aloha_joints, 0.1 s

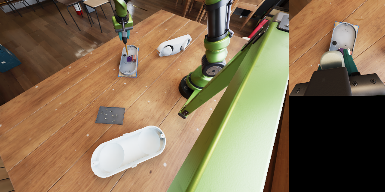R joints -26 24 -14 92 -30 55 37, 502 71 181, 36 -21 -91, -49 -87 0, 34. Camera 21 451 527, 30 -36 -88, -77 -64 0
[-0.457, 0.417, -0.246, 1.614, -0.522, 0.967, 0.648, 0.37]

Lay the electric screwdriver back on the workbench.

[-0.441, 0.421, -0.193, 1.556, -0.484, 1.174, 0.491, 0.02]
